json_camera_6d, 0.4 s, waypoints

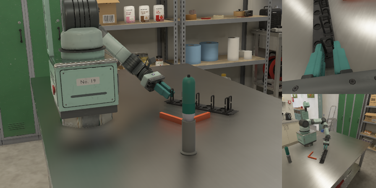R 117 0 1561, 69 59 -43, -64 22 -73, 21. Camera 449, -3 -96 -26
{"arm": {"position": [0.117, 0.000, 1.561], "rotation": [0.339, -0.777, -0.530, -0.645, 0.219, -0.733], "gripper": 0.021}}

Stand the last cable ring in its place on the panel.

{"arm": {"position": [0.117, 0.003, 1.561], "rotation": [0.346, -0.770, -0.536, -0.644, 0.220, -0.732], "gripper": 0.033}}
